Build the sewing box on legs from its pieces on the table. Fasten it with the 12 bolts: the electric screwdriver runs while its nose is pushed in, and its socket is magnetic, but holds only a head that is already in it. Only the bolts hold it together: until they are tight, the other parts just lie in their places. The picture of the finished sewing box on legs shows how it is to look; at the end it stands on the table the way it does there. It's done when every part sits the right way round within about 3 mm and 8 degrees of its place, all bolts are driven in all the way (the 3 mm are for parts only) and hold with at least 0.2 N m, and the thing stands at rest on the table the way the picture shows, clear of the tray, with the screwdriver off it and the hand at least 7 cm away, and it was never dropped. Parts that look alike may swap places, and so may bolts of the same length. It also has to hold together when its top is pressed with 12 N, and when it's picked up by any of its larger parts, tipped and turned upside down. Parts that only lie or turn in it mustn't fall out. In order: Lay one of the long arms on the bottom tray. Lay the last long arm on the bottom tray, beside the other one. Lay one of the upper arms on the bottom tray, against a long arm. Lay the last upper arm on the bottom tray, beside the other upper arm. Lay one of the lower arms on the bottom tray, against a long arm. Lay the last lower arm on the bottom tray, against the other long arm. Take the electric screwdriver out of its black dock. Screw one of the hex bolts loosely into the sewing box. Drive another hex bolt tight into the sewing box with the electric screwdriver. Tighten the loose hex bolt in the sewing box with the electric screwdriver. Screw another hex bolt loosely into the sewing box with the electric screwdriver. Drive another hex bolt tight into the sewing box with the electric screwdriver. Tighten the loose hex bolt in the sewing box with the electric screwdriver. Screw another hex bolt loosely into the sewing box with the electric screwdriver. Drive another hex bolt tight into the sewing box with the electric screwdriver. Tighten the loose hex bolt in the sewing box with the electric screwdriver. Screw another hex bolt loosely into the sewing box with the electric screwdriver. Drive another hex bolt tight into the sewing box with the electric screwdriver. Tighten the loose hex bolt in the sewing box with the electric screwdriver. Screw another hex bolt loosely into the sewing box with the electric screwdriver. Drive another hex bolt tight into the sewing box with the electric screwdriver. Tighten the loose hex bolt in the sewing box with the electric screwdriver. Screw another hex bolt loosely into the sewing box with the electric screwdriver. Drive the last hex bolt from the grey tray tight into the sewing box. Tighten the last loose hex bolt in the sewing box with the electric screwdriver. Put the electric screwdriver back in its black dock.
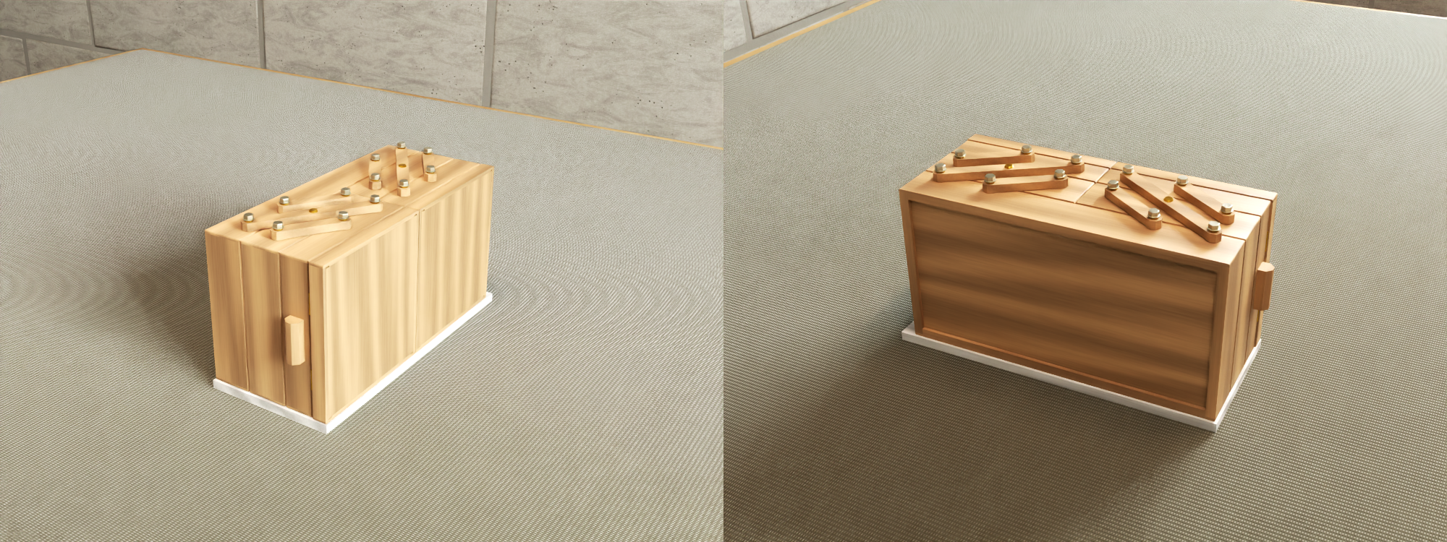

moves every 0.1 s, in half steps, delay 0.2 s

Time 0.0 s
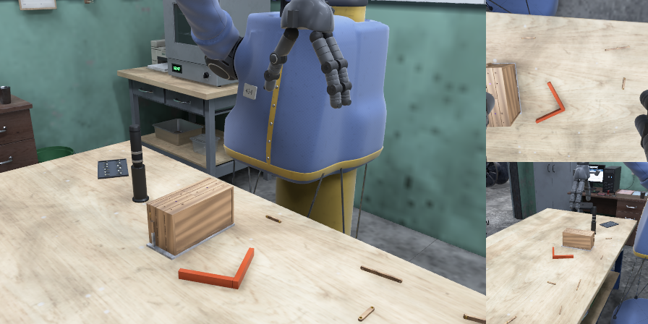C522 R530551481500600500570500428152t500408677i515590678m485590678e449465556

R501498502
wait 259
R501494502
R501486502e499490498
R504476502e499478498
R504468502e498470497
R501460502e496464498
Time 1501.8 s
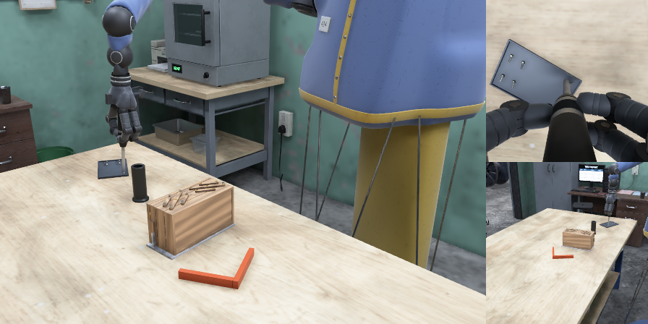C522 R404618599493600500568505427015t500477658i515518658m485511659e430484694

hold
hold
hold
hold
Ri500484490
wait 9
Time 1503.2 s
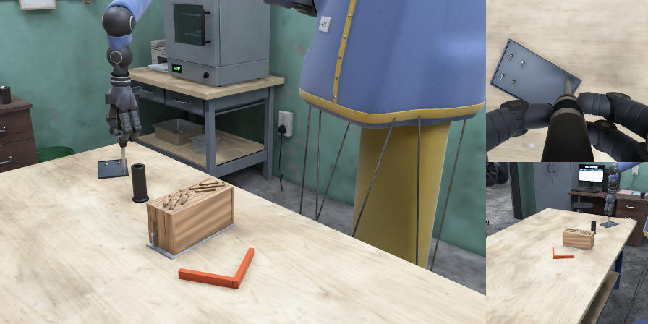C522 R404618599494600500568504427015t500477658i515518658m485511659e430484694

Rm500497500
Rt500511496
hold
hold
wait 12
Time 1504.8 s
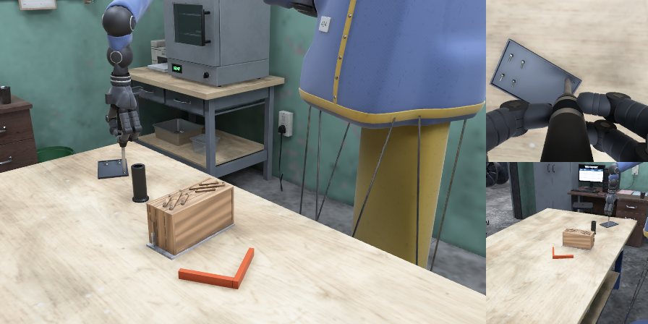C522 R404618599493600500568504427015t500476658i515518658m485511659e430484694

Ri500484489
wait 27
R506498498
R510498498
R510498498
R510496498
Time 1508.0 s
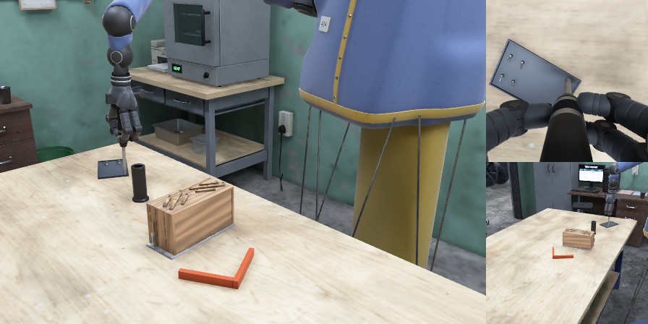C522 R405618599493600500568504427015t500476658i515518658m485511659e430484694

R508490498
R504484498500502500500
R502484502498508498500
R500488506494514496500
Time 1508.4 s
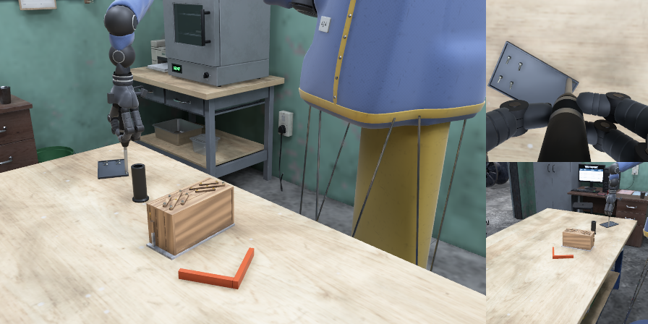C522 R406617599493600500567504426016t500476659i515518658m485511660e430484694

R496494510492520494500
R496496512490526492500
R494496512490530492500
R494496514490532490500e513516538
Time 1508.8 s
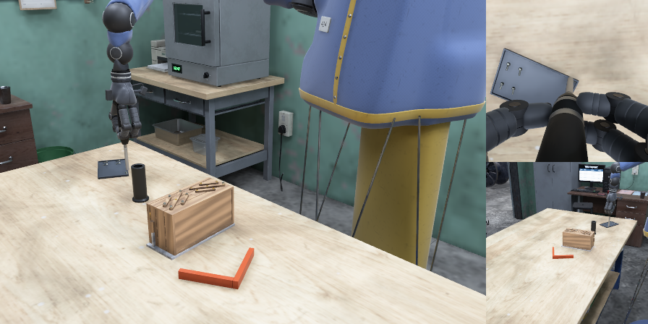C522 R405616601497600495556497417016t500476659i515518658m485511660e432486700

R494496514490532490500
R494498514490532490500
R496500514490532488500
R494498514490532486500
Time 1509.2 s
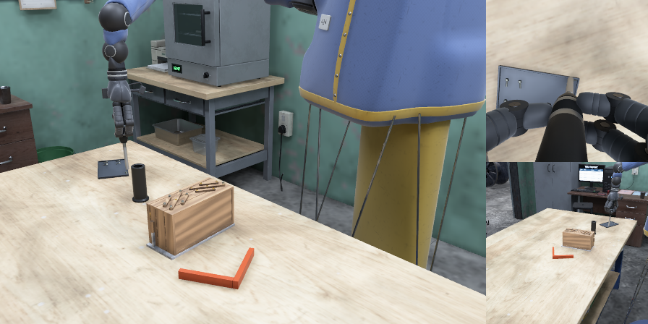C522 R403617604503599488534487407016t500476659i515518658m485511660e435489708

R496498514490532486500
R496500514490532486500e516518530
R494498514492532486500
R494498514492532484500
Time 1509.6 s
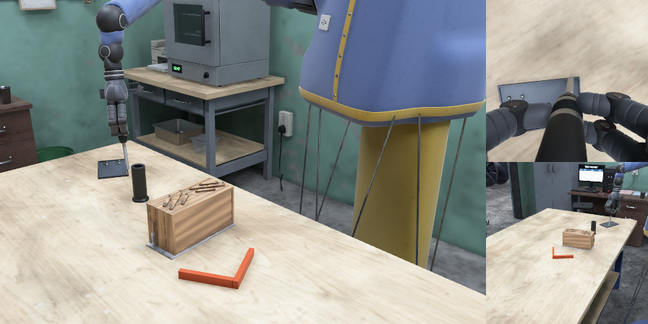C522 R401617607510597478505477403016t500476659i515518658m485511660e439494716

R496502514492530482500
R496502514494530482500
R494502514494530482500
R496502512494530482500
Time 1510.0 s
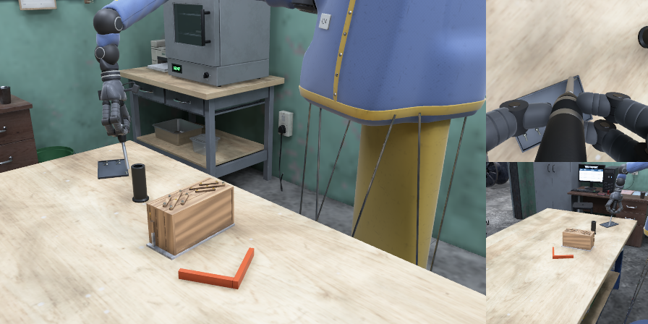C522 R400618610517594470479474406016t500476659i515518658m485511660e442498721

R496504514494530480500
R496504514494530480500
R496504512494528478500
R496502512496528478500e504514506
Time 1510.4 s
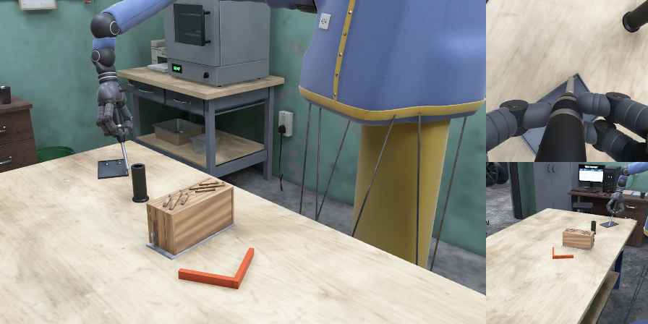C522 R399620613523589461454475415016t500476659i515518658m485511660e444502725

R494504512496528478500i500484490
R496506512496526478500
R498508514496526476500
R494502512496526476500
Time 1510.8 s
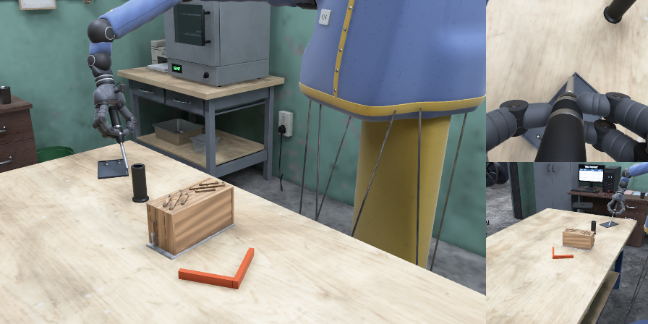C522 R397622615530583454434483427016t500476659i515518658m485511660e445506727

R496506512498526476500
R496506510498524474500t500512494
R498506510498524474500
R498506510498524474500
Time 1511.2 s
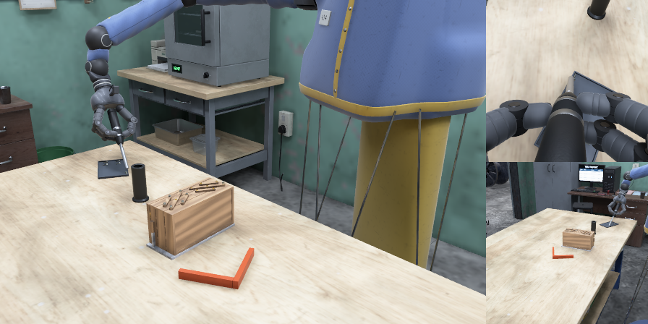C522 R396623618535577447421495439016t500476659i515518658m485511660e446510728

R498506510500522472500
R498508510500522472500
R498508508498522472500
R498508510498520470500
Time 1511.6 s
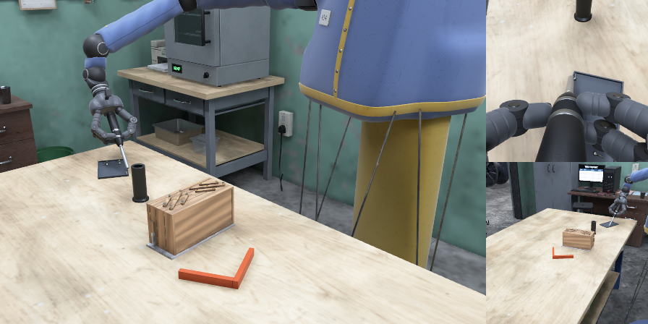C522 R395626620541569440412512454016t500476659i515518658m485511660e446515727

R498510510500520470500e490522488
R498510508502520470500
R498508508502518470500
R498506508500518470500
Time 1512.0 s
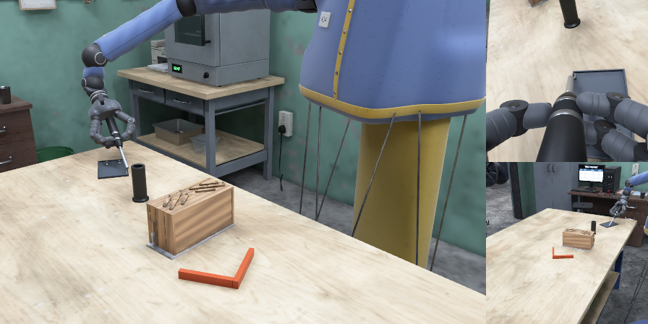C522 R394629622546559433411533468016t500476659i515518658m485511660e446520726

R500510506500516472500
R500508506500512476500
R500506504502510478500
R500504502502510482500
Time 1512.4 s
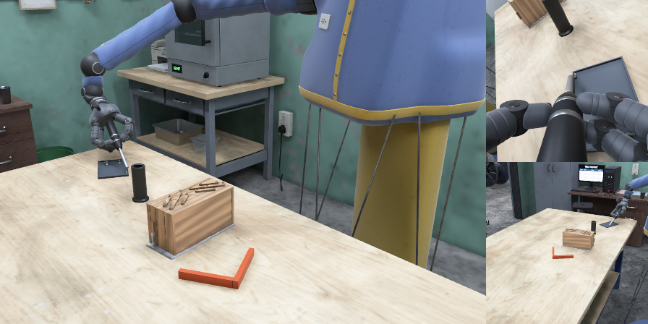C522 R393631623550549428417552478016t500476659i515518658m485511660e445525724

R502502502500506488500
hold
hold
hold
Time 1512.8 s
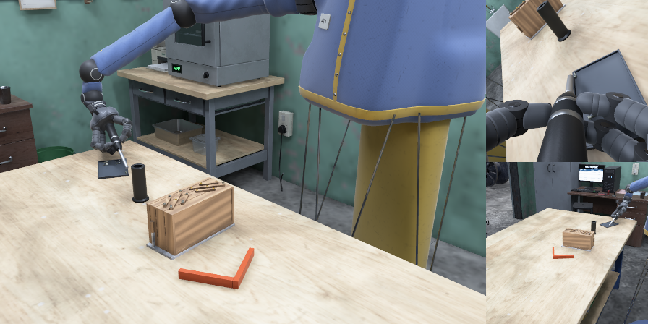C522 R393632624551544426422560482016t500476659i515518658m485511660e444528722

hold
hold
hold
hold
hold
hold
hold
hold
hold
hold
hold
hold
hold
Ri500485491
hold
hold
hold
hold
hold
hold
hold
hold
Rm500496498
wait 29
Ri500485492
hold
hold
hold
hold
hold
hold
hold
hold
hold
hold
hold
hold
hold
hold
hold
hold
hold
hold
Rm500496497
hold
hold
hold
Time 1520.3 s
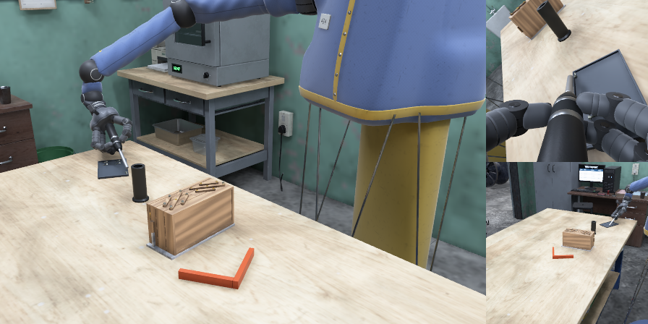C522 R393632624551544426422560482016t500476659i515518658m485511660e444528722

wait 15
R502496498
R494500496
R486506494500498498500
R486510494
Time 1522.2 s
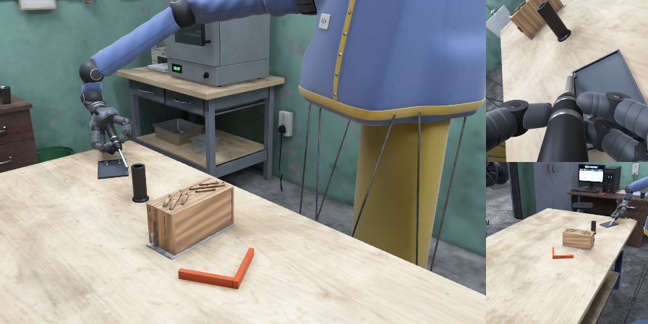C522 R392632623551544426422560482016t500476659i515518658m485511660e443528721

R492510492
R502508496
R508504498
R512502500
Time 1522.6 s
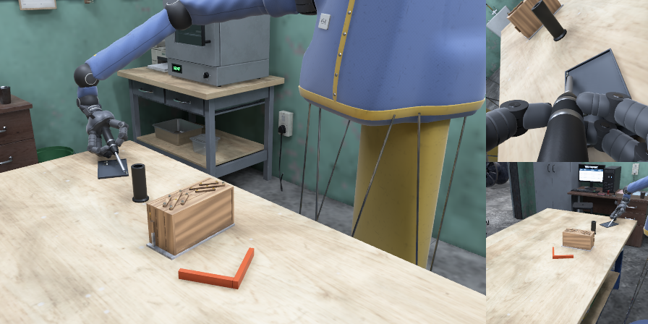C522 R390635622552543426423561481015t500476659i515518658m485511660e440530716

R514498498m500495497
R512496496
R510496494
R508496496
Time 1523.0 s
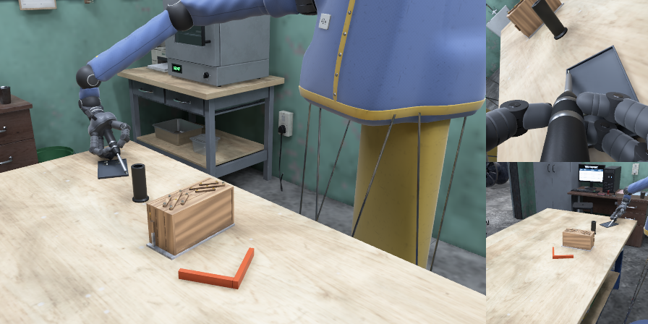C522 R392636622552543426423561481015t500476659i515518658m485511660e442530718

R506496498
hold
Ri500486493
hold
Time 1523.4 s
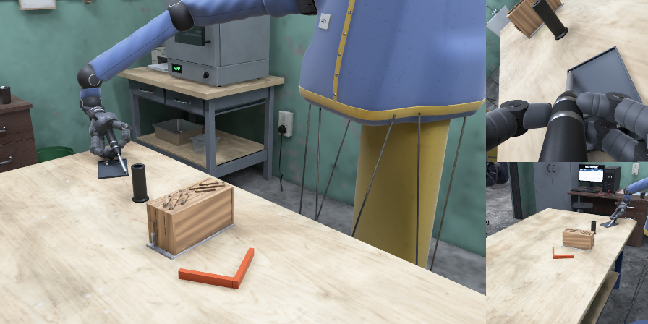C522 R393636622552543426423560481016t500476659i515518658m485511660e442531719

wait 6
Rm500494496
R504496498
hold
hold
R504496496
hold
hold
hold
hold
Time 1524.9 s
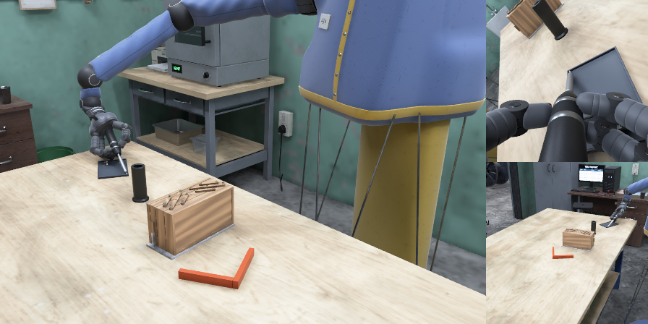C522 R393636621552543426423560481016t500476659i515518658m485511660e442531719

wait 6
Ri500486494
hold
hold
hold
R504496500500498502500
R504496498496492512500t500511495
R502496496490484524500
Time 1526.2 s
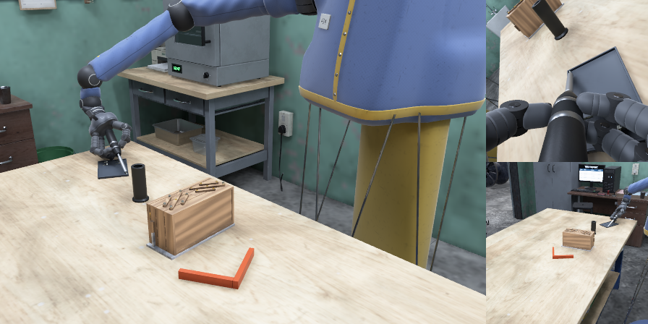C522 R393636622552543426422560481016t500476659i515518658m485511660e442531718

R502496496486482528500
R504496496486484528500
R506496498486484528500m500493495
R506496498486484530500
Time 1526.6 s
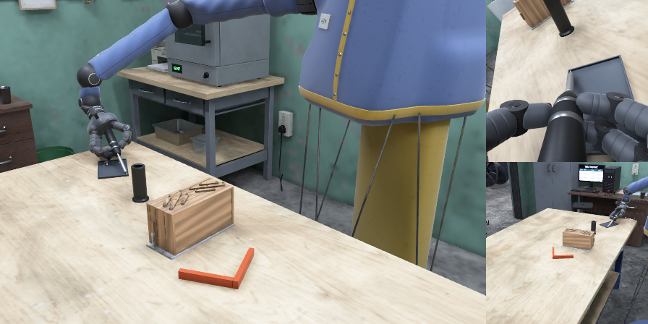C522 R392636621551546427416542467016t500476659i515518658m485511660e442528719

R504496498484486530500t500512495
R504496498484486528500
R504496498486484528500i500487494
R502496496486484528500
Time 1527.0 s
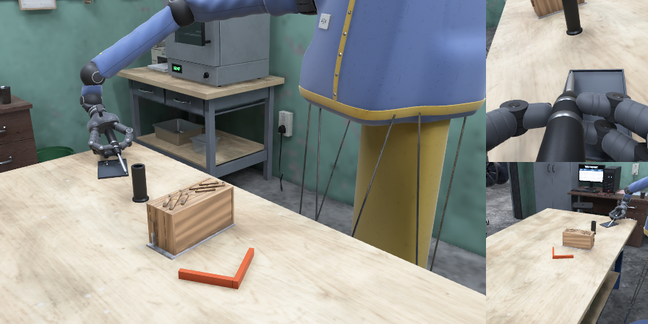C522 R393636621549548427414516452016t500476659i515518658m485511660e443526721

R502496498486484528500
R504496498486486528500
R504496498486486530500
R504496500486486530500i500487495
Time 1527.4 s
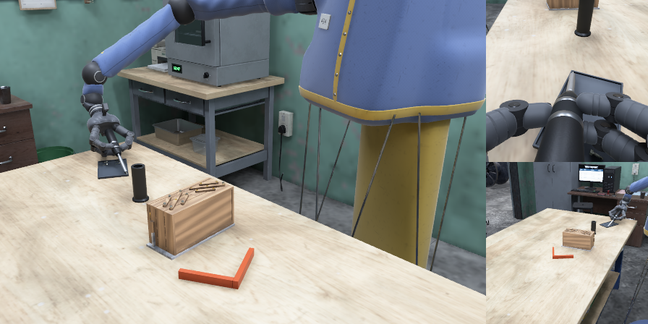C522 R392635621548549427418495443016t500476659i515518657m485511660e443524722

R504496498486486528500t500512494
R502496498486484528500
R502496496484484528500
R502496496484486528500
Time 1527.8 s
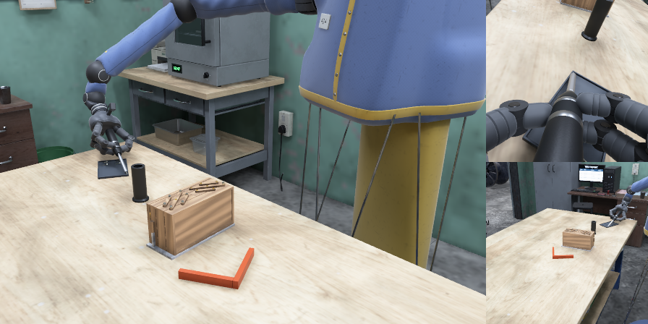C522 R392635621545550426430468436016t500476659i515518658m485511660e445523724

R504498500486486528500
R506496498486486528500
R504496498486486528500
R504496498486486528500
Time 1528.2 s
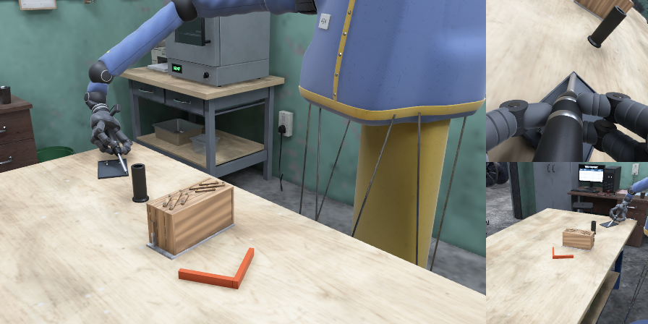C522 R393635621543550425446447435016t500476659i515518657m485511660e446522726

R504496498486484530500
R504498498486484530500
R504498498486486528500
R504496498486486526500
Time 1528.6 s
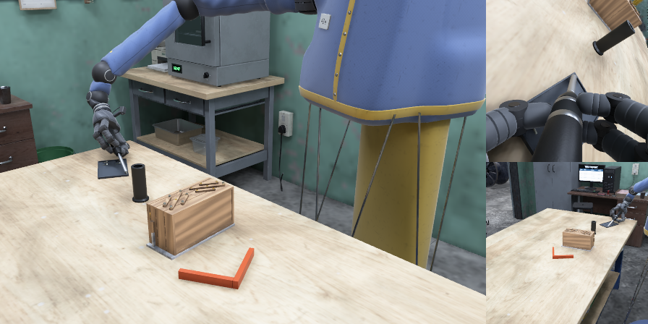C522 R392635621541550424465431436016t500476659i515518657m485511660e447521728

R504496498492490516500i500488496
hold
hold
hold
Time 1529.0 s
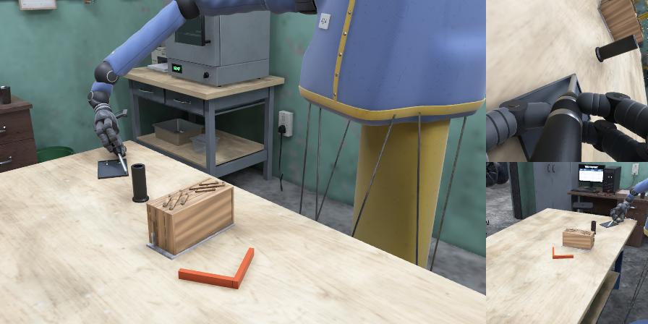C522 R392635621540549422477423440016t500476660i515517658m485511660e447521728

Re526610506
Rt500513493
hold
hold
hold
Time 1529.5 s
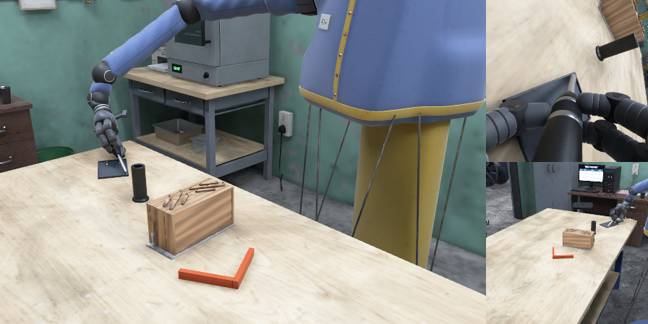C522 R392636620540549423478423440016t500476659i515517657m485511659e450532730

hold
hold
R502496500
R500494500
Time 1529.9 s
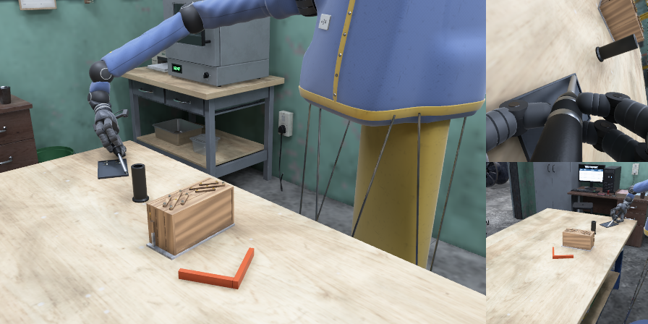C522 R392635621540549423477423440016t500476659i515517658m485511659e451534730

R496490502
R494484504
R492478502502500502500
R490474496504500502500
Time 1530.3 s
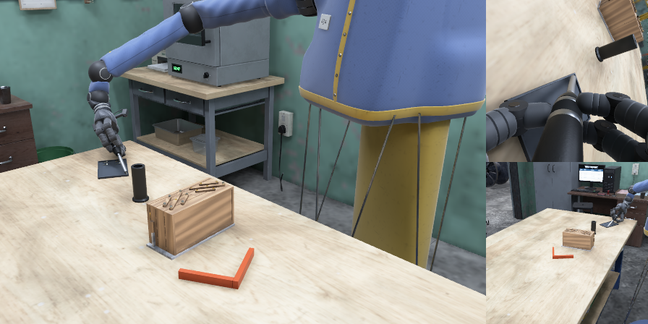C522 R391634621540549423477424440016t500476659i515518658m485511660e451533730

R494478494504500502500
hold
hold
hold
